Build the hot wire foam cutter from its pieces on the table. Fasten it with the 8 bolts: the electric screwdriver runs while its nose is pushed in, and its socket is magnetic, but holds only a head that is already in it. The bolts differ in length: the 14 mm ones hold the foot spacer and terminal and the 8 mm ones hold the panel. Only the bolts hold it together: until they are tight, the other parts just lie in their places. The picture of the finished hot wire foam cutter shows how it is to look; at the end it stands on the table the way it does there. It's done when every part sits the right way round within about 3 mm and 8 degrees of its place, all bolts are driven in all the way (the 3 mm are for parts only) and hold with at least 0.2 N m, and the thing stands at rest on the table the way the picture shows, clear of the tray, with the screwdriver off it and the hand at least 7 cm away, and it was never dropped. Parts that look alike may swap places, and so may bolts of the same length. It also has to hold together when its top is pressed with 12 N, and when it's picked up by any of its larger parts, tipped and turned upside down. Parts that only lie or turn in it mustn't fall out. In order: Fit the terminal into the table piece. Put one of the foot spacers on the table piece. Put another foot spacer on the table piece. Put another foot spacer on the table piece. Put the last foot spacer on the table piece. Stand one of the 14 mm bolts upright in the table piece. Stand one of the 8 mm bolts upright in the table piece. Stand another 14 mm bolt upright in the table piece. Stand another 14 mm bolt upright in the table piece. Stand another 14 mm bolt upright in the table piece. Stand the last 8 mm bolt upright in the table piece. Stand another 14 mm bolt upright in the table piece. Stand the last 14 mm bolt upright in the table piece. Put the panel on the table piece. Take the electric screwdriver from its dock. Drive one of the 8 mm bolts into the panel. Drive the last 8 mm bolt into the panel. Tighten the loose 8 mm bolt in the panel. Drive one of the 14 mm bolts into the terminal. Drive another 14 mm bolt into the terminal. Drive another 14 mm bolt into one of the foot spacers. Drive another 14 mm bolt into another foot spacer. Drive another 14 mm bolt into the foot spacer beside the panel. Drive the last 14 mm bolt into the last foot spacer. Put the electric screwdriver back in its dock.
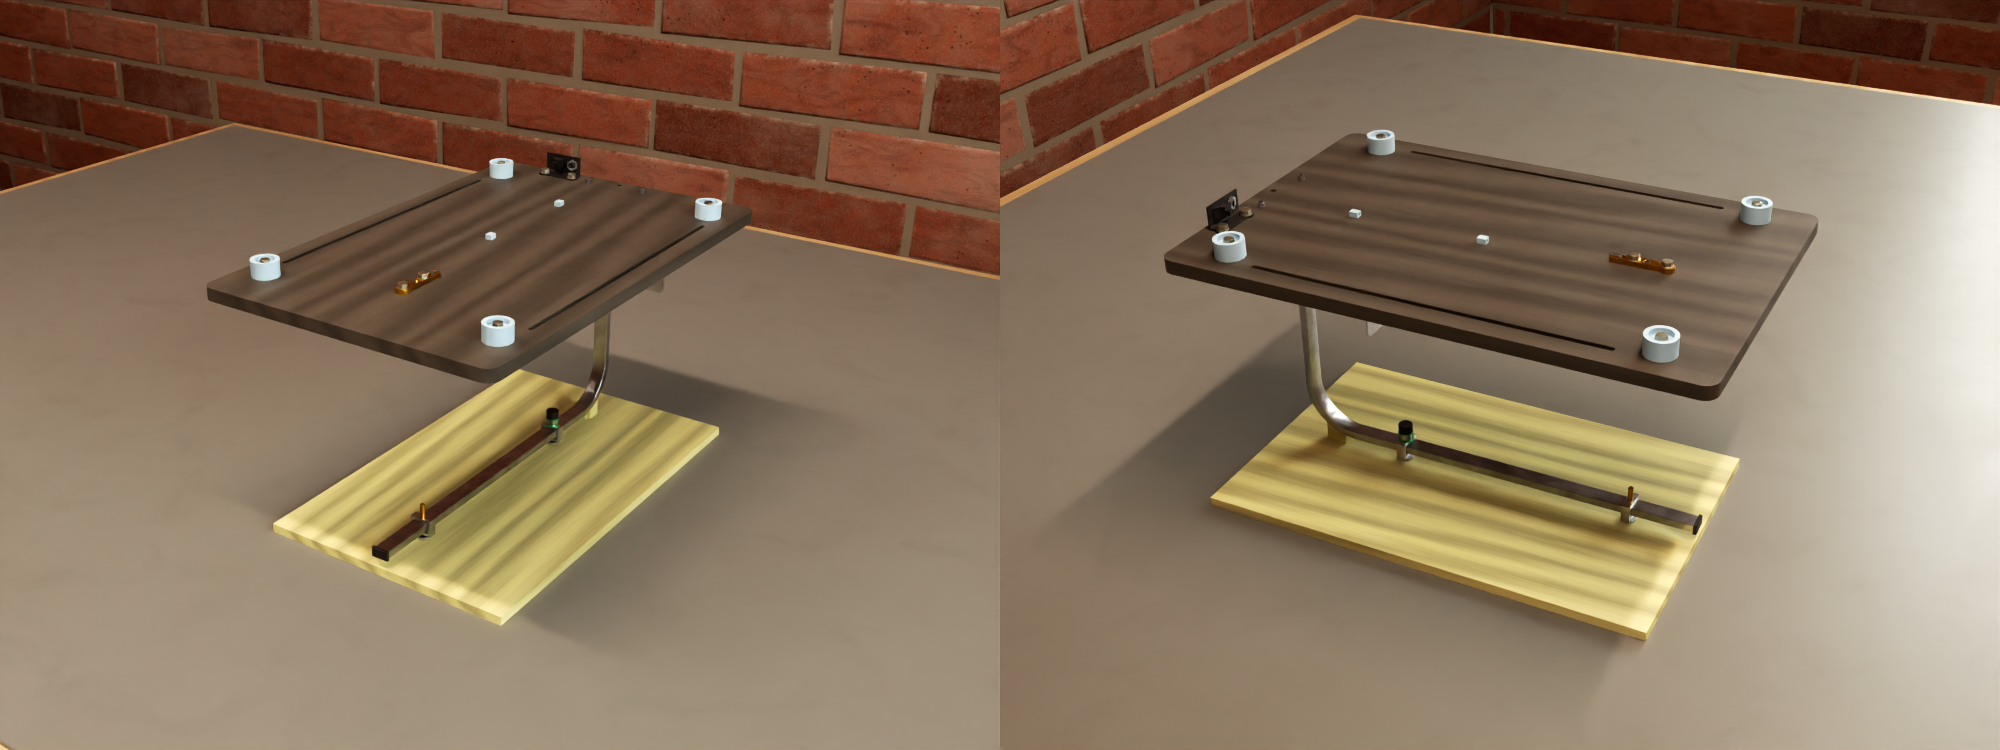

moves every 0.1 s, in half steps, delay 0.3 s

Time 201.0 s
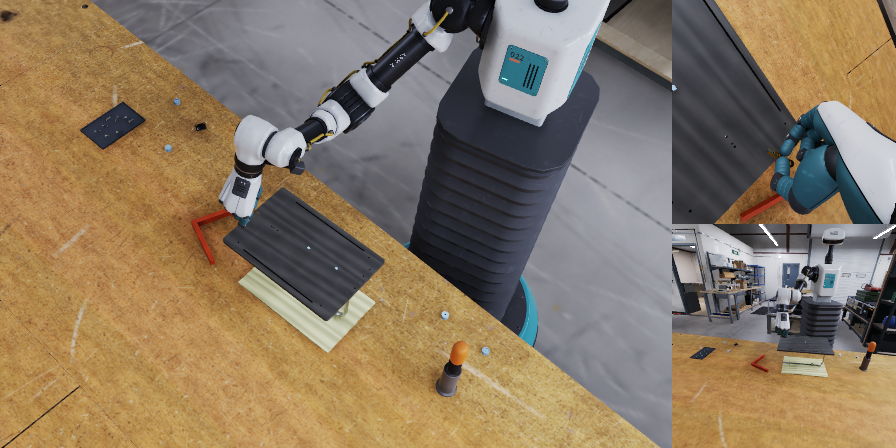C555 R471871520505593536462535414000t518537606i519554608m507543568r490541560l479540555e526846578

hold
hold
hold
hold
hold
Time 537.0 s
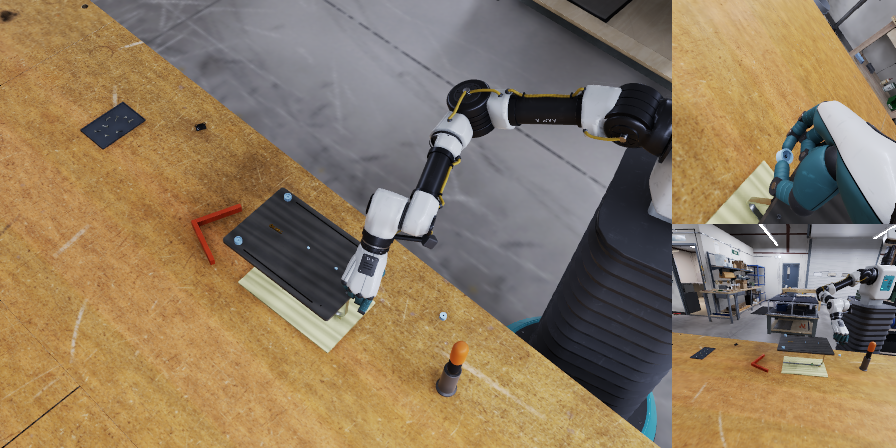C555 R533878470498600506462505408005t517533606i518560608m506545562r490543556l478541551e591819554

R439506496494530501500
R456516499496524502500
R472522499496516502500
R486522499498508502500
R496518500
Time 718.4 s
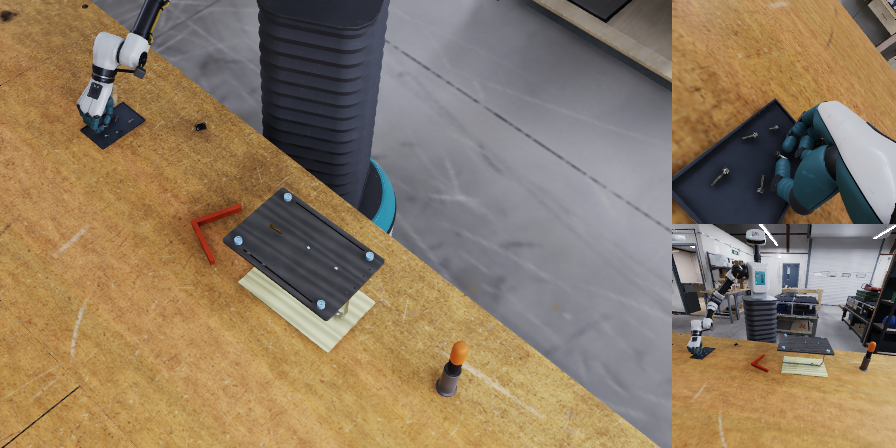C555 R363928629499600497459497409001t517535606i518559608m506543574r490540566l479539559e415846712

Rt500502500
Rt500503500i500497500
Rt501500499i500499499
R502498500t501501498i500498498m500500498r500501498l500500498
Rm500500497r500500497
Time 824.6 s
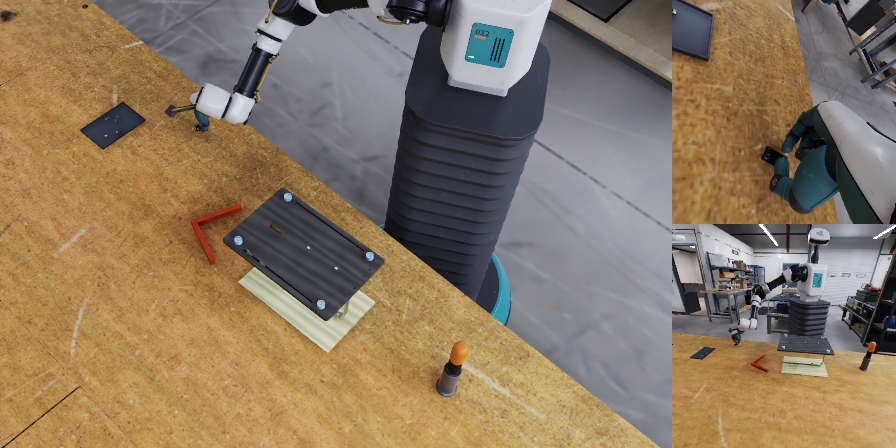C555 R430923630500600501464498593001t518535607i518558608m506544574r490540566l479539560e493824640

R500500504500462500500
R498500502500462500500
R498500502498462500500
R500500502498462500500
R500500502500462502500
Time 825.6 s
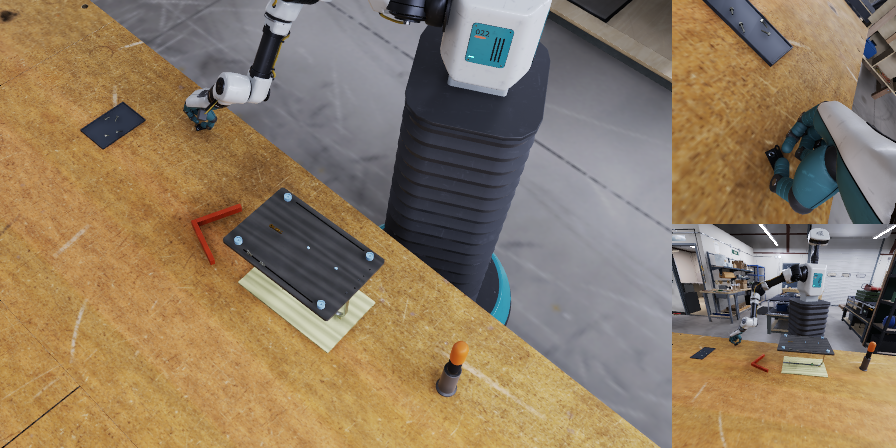C555 R429926632499600501414499552001t518535607i518558608m506544574r490540566l479539560e496817650

R502508498t499499501
Ri500498499
Rt500501501i501495498m500500498r500501498l500500498
Rt500503500i501493497m500500497r500500497l500500497
Ri501494497m500500497r500500497l501500497
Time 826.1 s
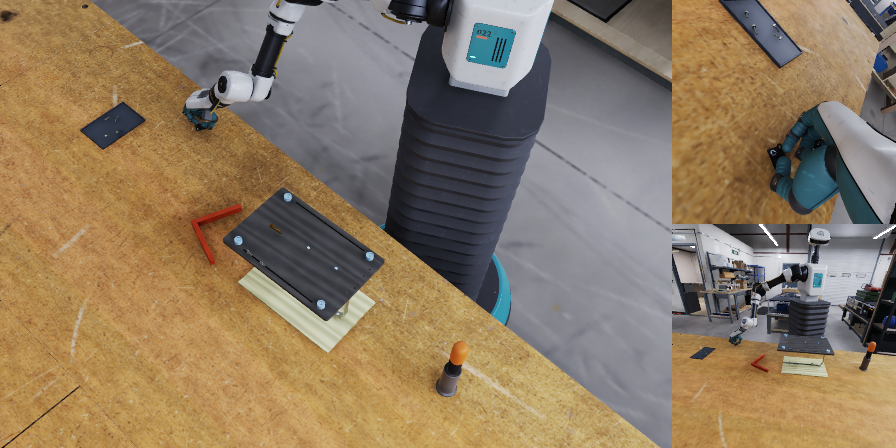C555 R429927632498600500411498546000t518537604i518559608m506544574r490540566l479539560e498819651

Rt500502501m500500497r500500497l501501497
Ri501496498m500500497r500500497
R502504496500500500500t500500502m500500497r500500497l500500498
R502506498i500497498m500500497r500501497l500500498
R502496498i500497499m500500497
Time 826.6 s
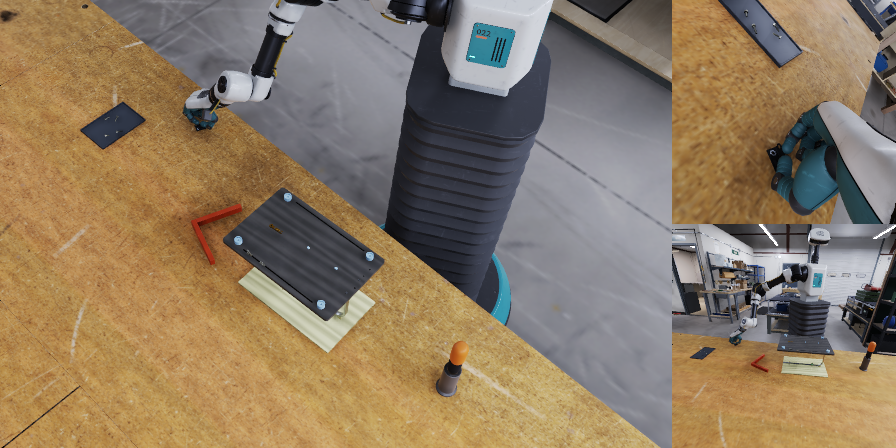C555 R429927632498600500411498546000t518538603i518557608m507544570r490540562l479540556e498820651

Rt500499503i500498499l500501499
Rm499500500r500501500l500501500
Rt500500501i500498499m500500501r500501501l500500501
hold
hold
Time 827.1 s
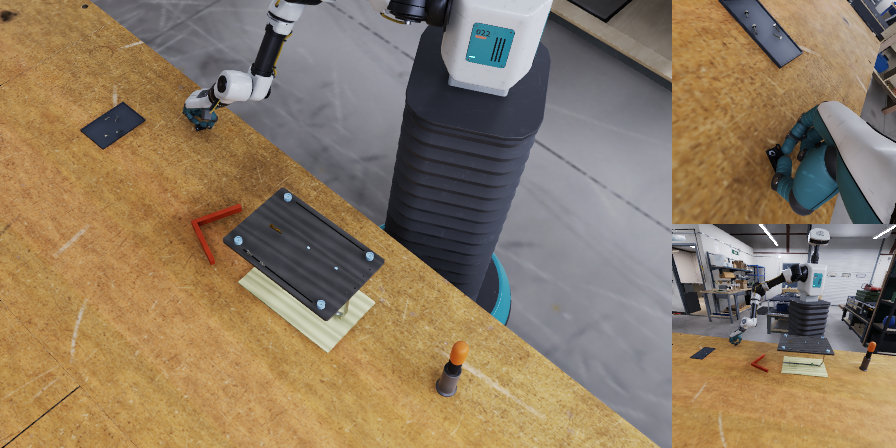C555 R429927632499600500411499545000t518537604i519556608m507544566r490541559l479540553e498819651

Rm500500501
hold
hold
hold
Rr500500501
Rl500500501
R502498496
hold
Rt500500502
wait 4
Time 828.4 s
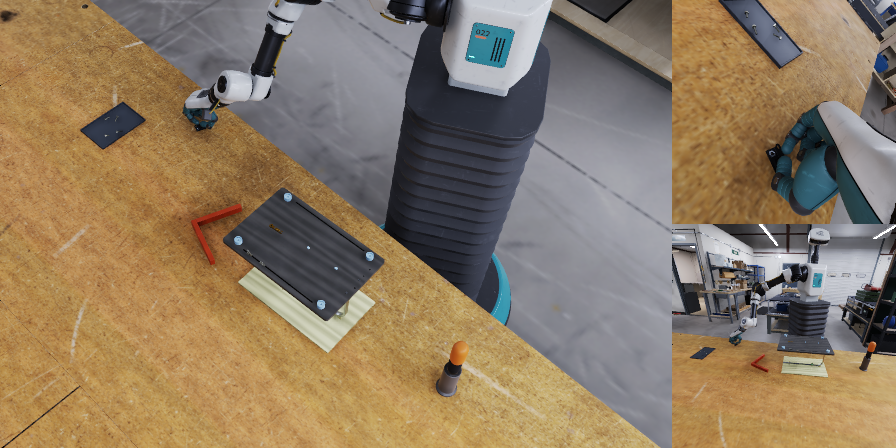C555 R429927632498600500411498545000t517538604i519556608m507544568r490542561l478540555e498819651

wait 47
Rt500500501
Ri500499500
Rt500499500i500501500
Rt500497500i500503500
Rt500495501i499505500
R502496498
hold
Rt500497502
Rt500497501
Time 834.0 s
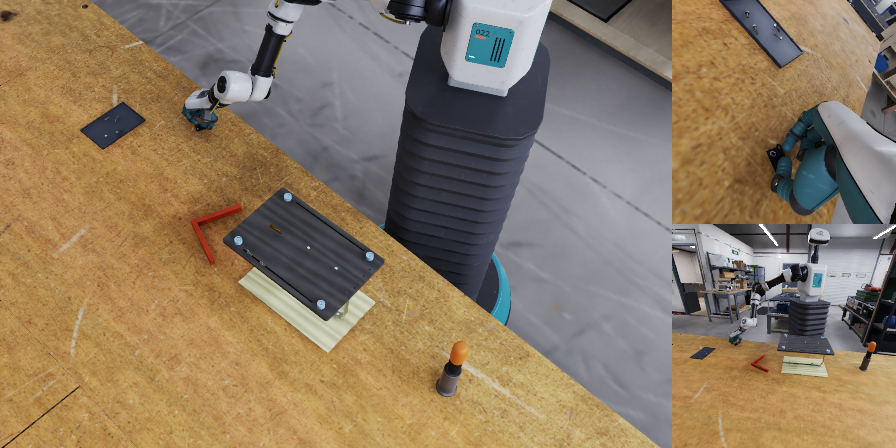C555 R429927632499600500411499545002t517536603i518560608m507544568r490542561l478540555e498819651

hold
hold
R502494498
R502490498t500498501
R502482498
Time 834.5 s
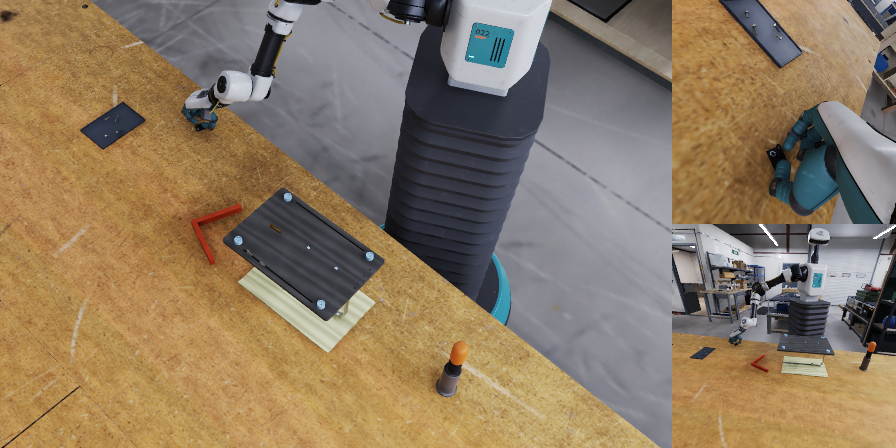C555 R429927632499600500411499546005t517533604i518562608m507544568r490542561l478540555e498819651

R502474500t500501501i500501500m500500502r500500502l500500502
R504468502t500501501m500500504l500499502
R505466506m500500505l501499503
R505474506t500499501r499500502
Rl500500502
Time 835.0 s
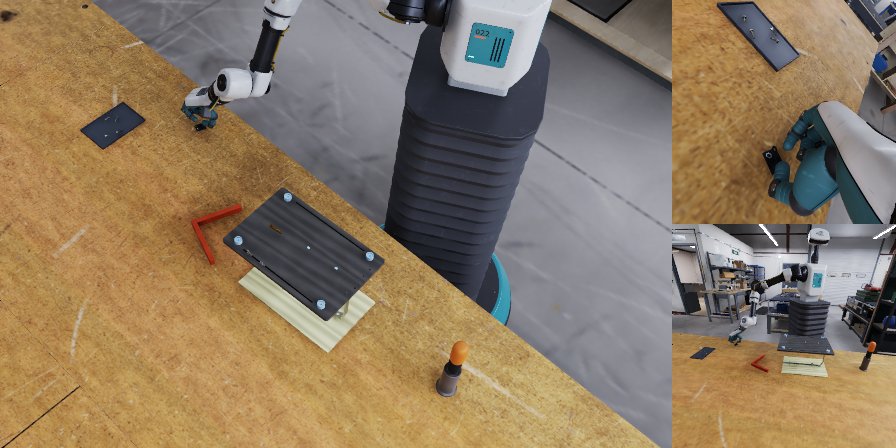C555 R429924632498600500411498546006t517532605i518562608m507544569r490542562l478540556e495815651

Rm500500502r500500502
Rr500499501l500500501
Rr500499501
Rr500499501
hold
hold
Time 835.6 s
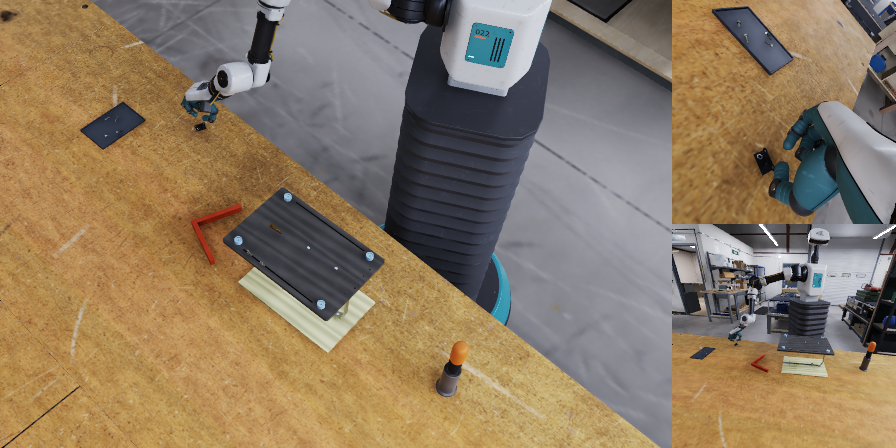C555 R429921633499600500411499546007t517531606i518563608m507544574r490540566l479539560e491806649

hold
hold
hold
R504494500
hold
hold
hold
R502494498
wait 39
R493492487t500502499i500498499
R474486467t501508497i501492496m500500498r500500499l500500498
R456482444500498500500t502514493i503487493m500500497r500500497l501500497
R446482429500496500500t502516491i503485491m500500497
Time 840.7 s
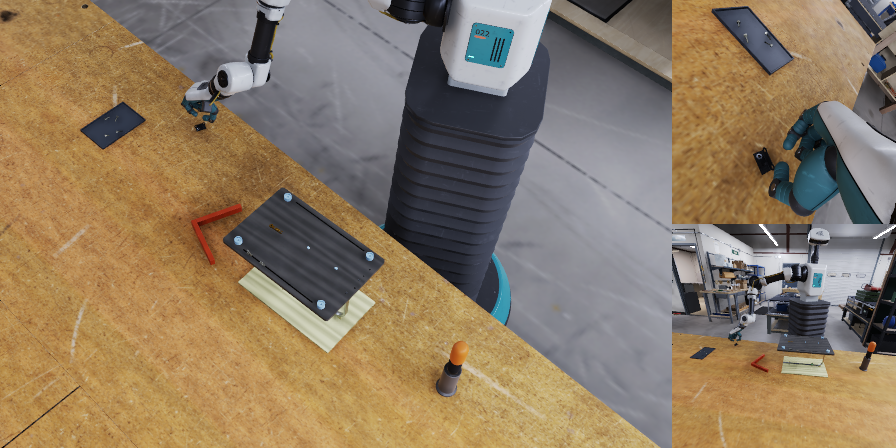C555 R429921633499600500411499546007t517531606i518563608m507544574r490540566l479539560e491806648

R457484416500490500500t502511495i502491496m500500497r500500497l501501497
R484488405502480500500t501507498i500494499m500500497r500500497
R505486399502470502500t500505498i499495499m500500497l500500498
R515484396502466504500t499493503i496506504m499500505r500500502l500499504
R517478396502466504500
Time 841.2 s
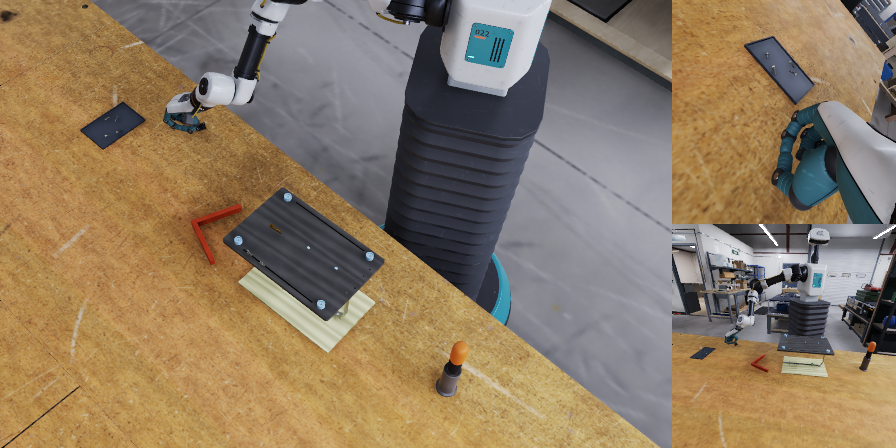C555 R418918617499600500409499541000t519542603i523553604m507544570r490540562l479540556e490813643

R515476392501468506500
R513470394501470506500m500500501r500500502
R515466396499472506500r500500502
R517460398499474508500r500500502
R518458400497476508500
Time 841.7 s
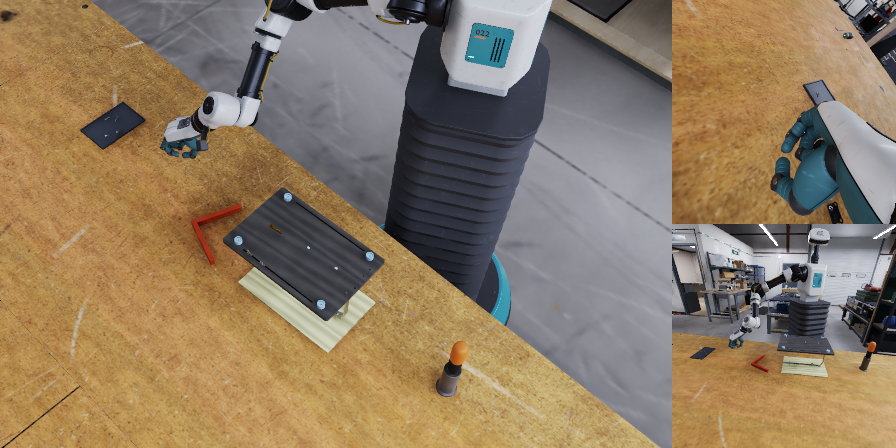C555 R421914591496600501401495514000t518536606i519558608m506544574r490540564l479539559e491820640

R516454400497478508500
R516452402497478508500
R518450406497480508500
R523444409495484507500
R525442413492486505500
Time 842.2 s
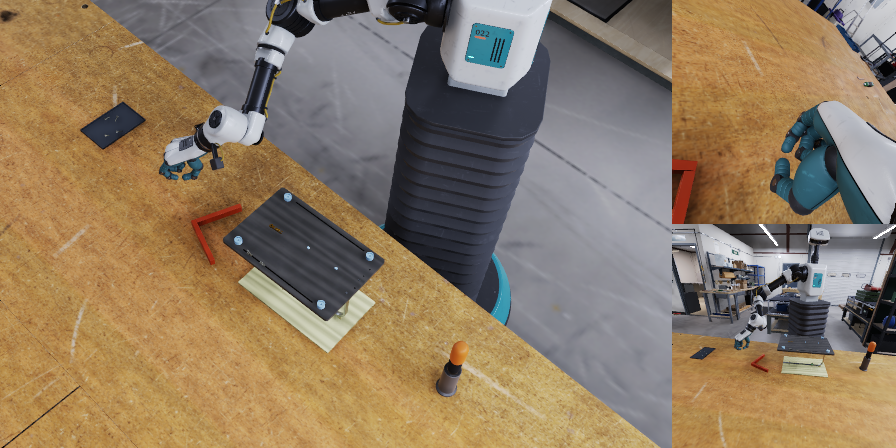C555 R424904566489599498401489492001t518535606i519558608m506544574r490540566l479539559e492827634

R523440413492486505500
R523440413494486505500
R527436413494486503500
R532438418494486501500
R538438420494486501500
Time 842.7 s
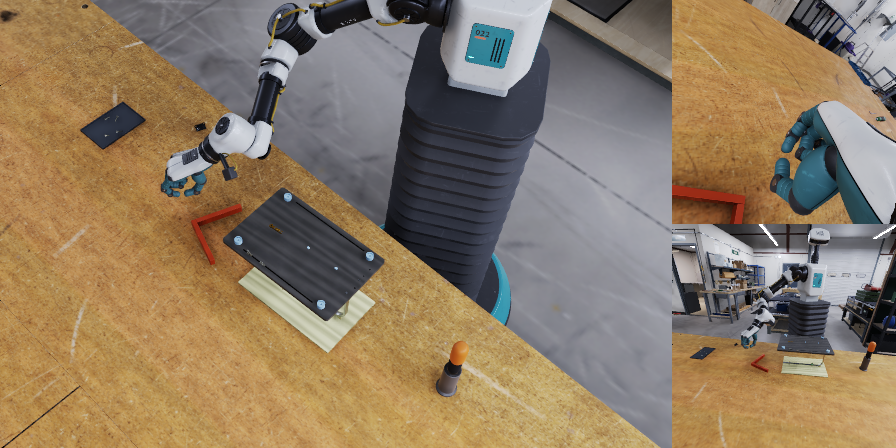C555 R429891543484598492404483479001t518535606i519558608m506544574r490540566l479539559e493833627

R544442421496484498500
R550440420496482496500
R556444424499478494500
R563452429501474494500
R570464436505470493500
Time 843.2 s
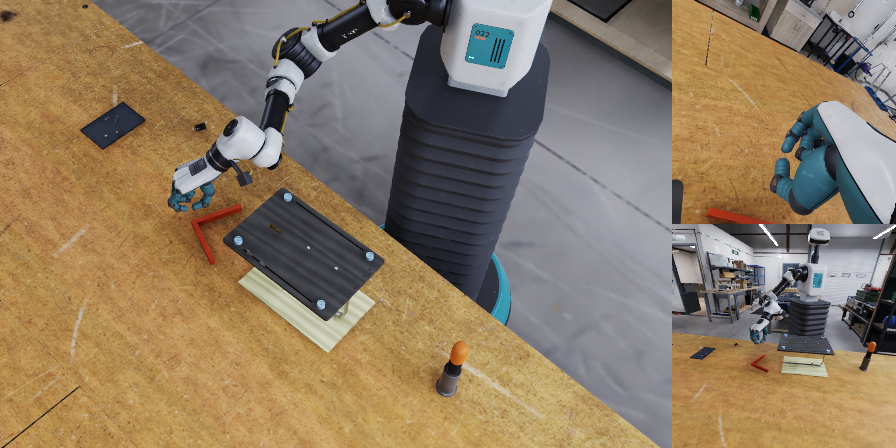C555 R438876522486598485407482468001t518535606i519558608m506544574r490540566l479539559e496841614

R575480446509466493500
R576494456512464495500
R573506466514464495500
R566514473514466497500
R558518480512470499500
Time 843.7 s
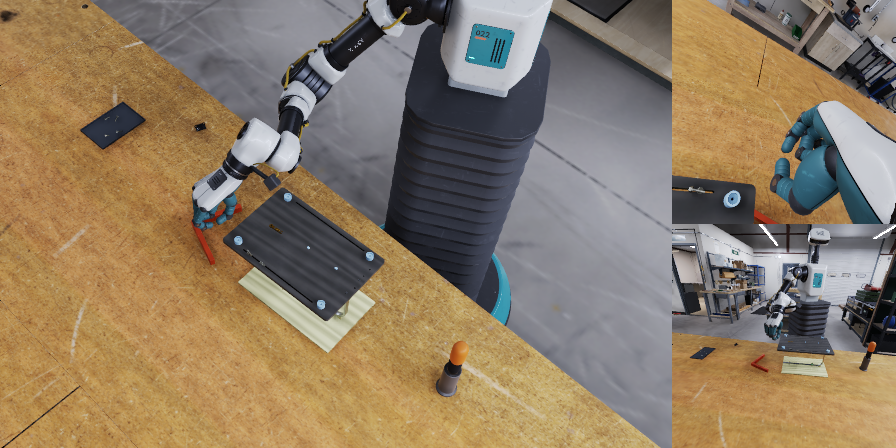C555 R454867506494599487417488445001t518535606i519558608m506544574r490540566l479539559e502848599

R545520485508476499500
R533518490506484499500
R520518496504492500500
R512518499502496500500
R504514502
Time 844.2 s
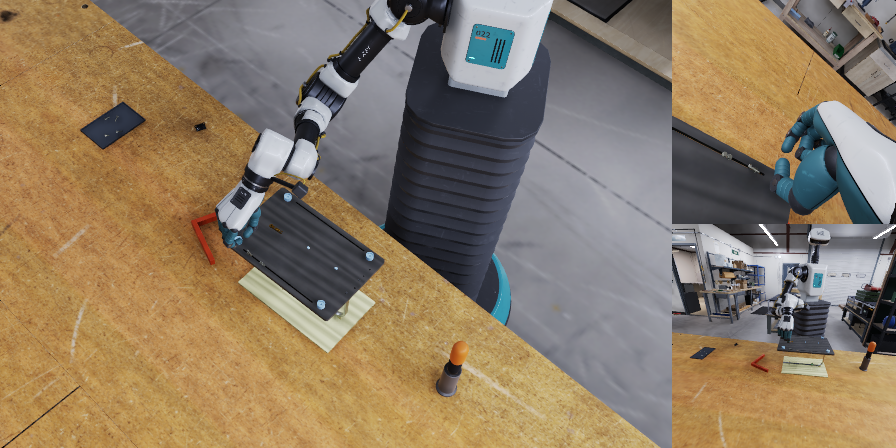C555 R468872500498600496434496425001t518535606i519558608m506544574r490540566l479539559e511853591

hold
R502498500
hold
hold
hold
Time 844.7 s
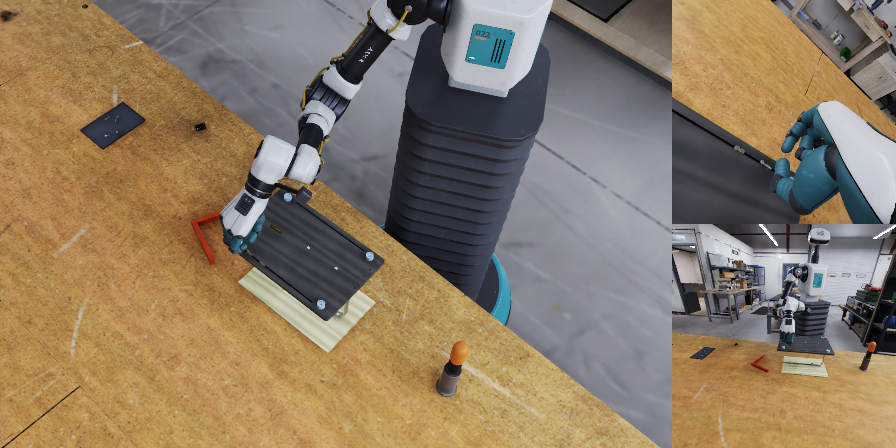C555 R470876500499600497436497423001t518535606i519558608m506544574r490540566l479539559e513855591

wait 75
R502500502t500498500i500502500
R502510502500508500500
R502522504500518500500
R504528504500522500500
R506528503500522500500
R504524504
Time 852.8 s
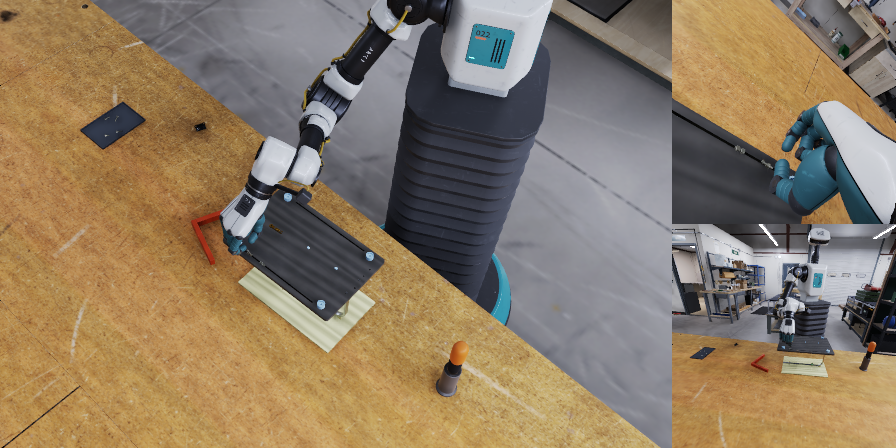C555 R470877500499600497433497425003t518534606i519560608m506544574r490540566l479539559e514856591

R502516502
R500510502
R502506502
hold
hold
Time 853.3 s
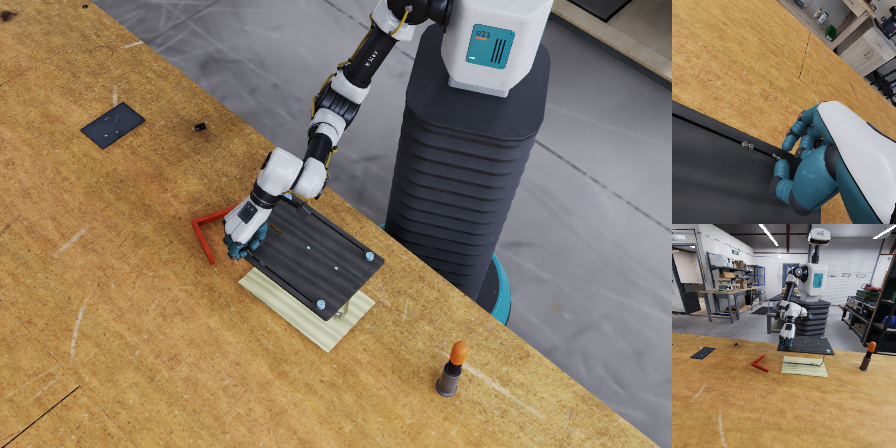C555 R470884501499600497425497434003t518534606i519560608m506544574r490540566l479539559e519858589

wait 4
R502498500
hold
R502500502
hold
R502500502
hold
R502500500
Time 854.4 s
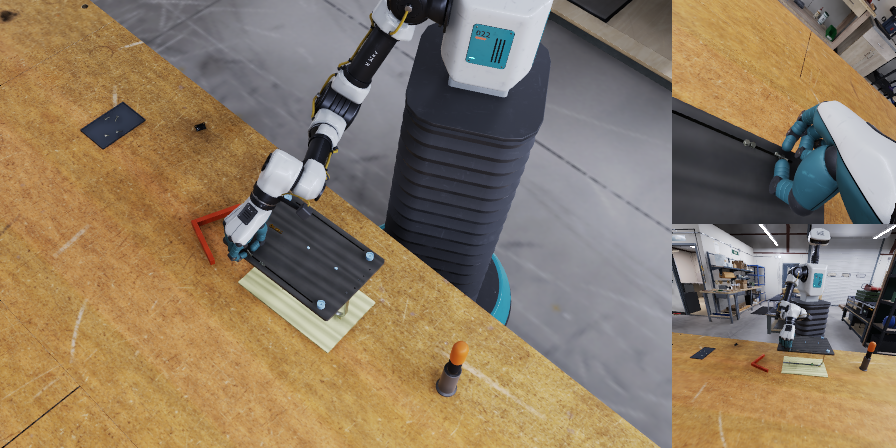C555 R470885501499600497425497434003t518534606i519560608m506544574r490540566l479539559e520859590

Ri499500500
R502496500
hold
hold
hold
hold
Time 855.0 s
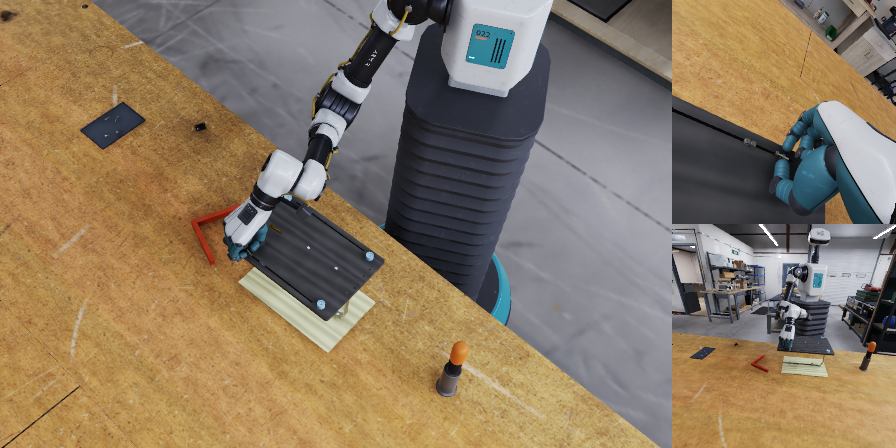C555 R470885501499600497425497434003t518534606i518560608m506544574r490540566l479539559e520859590

hold
hold
hold
R502494500
R502490500500502500500
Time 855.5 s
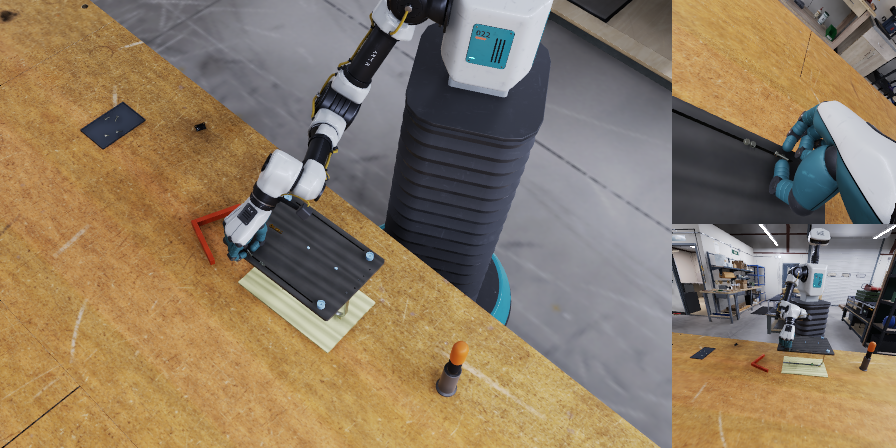C555 R470885501499600497425497434003t518533606i518560608m506543574r490540566l479539559e520859590

hold
hold
hold
hold
hold
